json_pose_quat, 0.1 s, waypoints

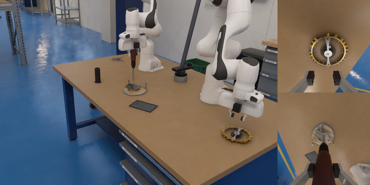R 403 -42 254, 0 6 -100, -100 0 0, 35. L 289 711 109, 1 -3 -100, -29 96 -3, 38. Camera 1312 1358 713, -52 -76 -40, -83 56 2
{"right": {"position": [0.403, -0.042, 0.254], "rotation": [0.020, -0.706, 0.708, 0.021], "gripper": 0.035}, "left": {"position": [0.289, 0.711, 0.109], "rotation": [0.000, -0.146, 0.989, -0.017], "gripper": 0.038}}

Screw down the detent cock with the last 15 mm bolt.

{"right": {"rotation": [0.019, -0.707, 0.706, 0.023], "gripper": 0.000}, "left": {"position": [0.287, 0.718, 0.084], "rotation": [0.001, -0.142, 0.990, -0.008], "gripper": 0.043}}
